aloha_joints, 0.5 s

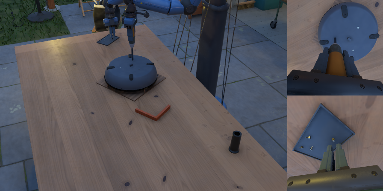R joints 47 21 43 16 -75 -131, 387 -463 796, 7 31 -95, -98 20 0, 10. L joints -26 19 88 0 -108 -20, 499 14 1012, -1 1 -100, 72 70 0, 34. Torso joints 845. Base. Camera 1331 1518 1855, -42 -69 -59, -85 52 -1
[-0.450, 0.329, 1.539, -0.004, -1.877, -0.353, 0.36, 0.824, 0.363, 0.743, 0.272, -1.310, -2.291, 0.10, 0.845, 0.000, 0.000, 0.000]

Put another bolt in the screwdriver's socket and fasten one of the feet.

[-0.450, 0.317, 1.549, -0.003, -1.873, -0.353, 0.23, 0.837, 0.446, 0.531, 0.305, -1.201, -2.342, 0.10, 0.845, 0.000, 0.000, 0.000]
